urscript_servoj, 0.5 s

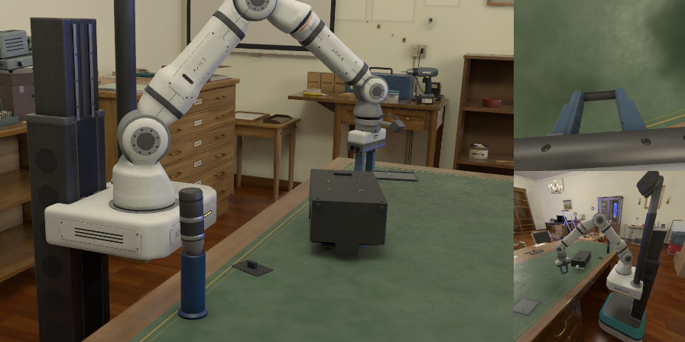R joints -35 33 97 1 50 54, 517 323 75, -1 2 -100, -34 -94 -1, 38. Torso joints 380. Base. Camera 793 -1250 461, -33 91 -24, 94 35 3
servoj([-0.6102, 0.5776, 1.6844, 0.0190, 0.8791, 0.9467])
rq_move(167)
set_torso([0.380])
set_base([0.000, 0.000, 0.0000])

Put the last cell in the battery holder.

servoj([-0.5753, 0.5262, 1.6923, 0.0385, 0.9382, 0.5357])
rq_move(194)
set_base([0.000, 0.000, -0.0001])
